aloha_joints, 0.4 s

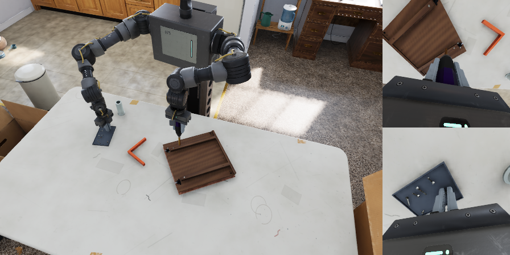R joints 76 34 -102 84 -69 -10 46, 532 -281 15, 0 0 -100, -100 -7 0, 6. L joints 113 26 -115 109 -69 14 -9, 505 196 245, 1 0 -100, -1 -100 0, 33. Torso joints 749. Base. Camera 1174 589 1166, -58 -28 -76, -45 89 1
[1.968, 0.447, -2.009, 1.897, -1.211, 0.250, -0.158, 0.30, 1.324, 0.590, -1.781, 1.471, -1.204, -0.170, 0.800, 0.06, 0.749, 0.000, 0.000, 0.000]

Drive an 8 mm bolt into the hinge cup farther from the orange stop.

[2.045, 0.681, -2.042, 2.065, -1.258, 0.242, -0.241, 0.00, 1.323, 0.590, -1.780, 1.471, -1.204, -0.169, 0.801, 0.09, 0.749, 0.000, 0.000, 0.000]
